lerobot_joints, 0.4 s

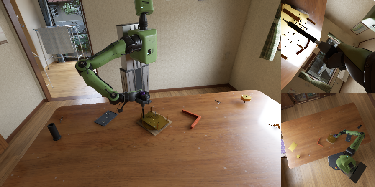R joints -32 76 108 44 -35, 435 -276 958, 93 37 -5, -37 93 -4, 0, tips 35 66 101, 20 38 68, 5 36 68, -9 33 62. Torso joints 669. Base. Camera 982 -756 1440, -69 51 -51, 62 78 -6
{"j1.pos": -32.1, "j2.pos": 75.6, "j3.pos": 107.5, "j4.pos": 44.5, "j5.pos": -34.7, "grip.pos": 0, "thumb_x.pos": 35.2, "thumb_y.pos": 65.5, "thumb_z.pos": 101.5, "index_x.pos": 19.9, "index_y.pos": 37.5, "index_z.pos": 68.4, "middle_x.pos": 5.4, "middle_y.pos": 36.3, "middle_z.pos": 68.0, "ring_x.pos": -9.4, "ring_y.pos": 33.4, "ring_z.pos": 62.0, "t1.pos": 668.6, "forward.pos": 0.0, "left.pos": 0.0, "turn_left.pos": 0.0}

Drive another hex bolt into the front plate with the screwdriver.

{"j1.pos": -32.1, "j2.pos": 75.8, "j3.pos": 107.7, "j4.pos": 44.2, "j5.pos": -34.4, "grip.pos": 0, "thumb_x.pos": 34.0, "thumb_y.pos": 68.6, "thumb_z.pos": 99.3, "index_x.pos": 21.0, "index_y.pos": 45.6, "index_z.pos": 55.5, "middle_x.pos": 4.8, "middle_y.pos": 43.3, "middle_z.pos": 58.0, "ring_x.pos": -10.0, "ring_y.pos": 43.3, "ring_z.pos": 54.0, "t1.pos": 658.4, "forward.pos": 0.0, "left.pos": 0.0, "turn_left.pos": 0.0}
